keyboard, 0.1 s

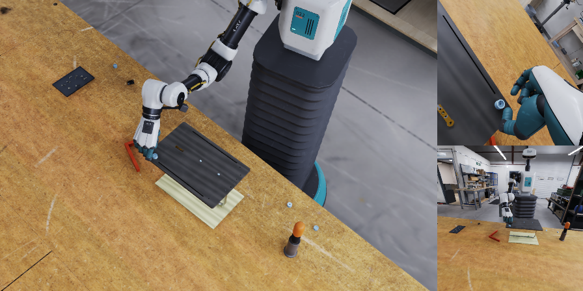R -150 1503 1029, 0 100 -1, -23 -1 -97, 13, tips 17 27 106, 17 67 107, 6 43 73, -10 40 65, -21 39 58. Base. Camera 1703, 4 81 58, 100 -5 0

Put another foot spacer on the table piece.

> middle 0 0 1 ring 0 0 1
